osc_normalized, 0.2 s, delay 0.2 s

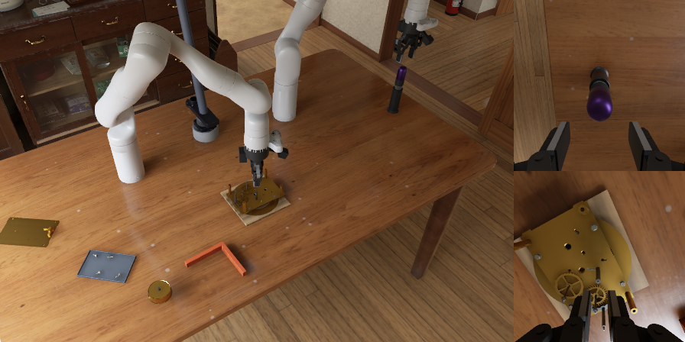R 421 -32 127, 1 -1 -100, 89 -45 1, 16. L 269 730 257, 0 0 -100, 0 -100 0, 55. Camera 1343 -610 1194, -61 39 -69, 53 85 0

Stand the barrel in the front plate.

[0.000, 0.000, 0.047, 0.000, 0.000, 0.000, 0.63, 0.000, 0.000, 0.000, 0.000, 0.000, 0.000, -0.30]
